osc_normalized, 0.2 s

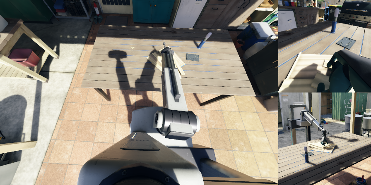R 823 -123 51, 50 18 -85, 24 -97 -7, 25, tips 16 18 106, 16 79 105, 6 36 87, -9 32 79, -18 32 70. Base. Camera 10 173 884, 36 1 -93, 3 -100 0

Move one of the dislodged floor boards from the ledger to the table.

[-0.004, 0.015, -0.037, -0.001, 0.013, 0.000, 0.47, 0.000, 0.000, 0.000, 0.000, 0.000, 0.000, 0.000, 0.000, 0.000, 0.000, 0.000, 0.000, 0.000, 0.000, 0.000, 0.000, 0.000, 0.000]
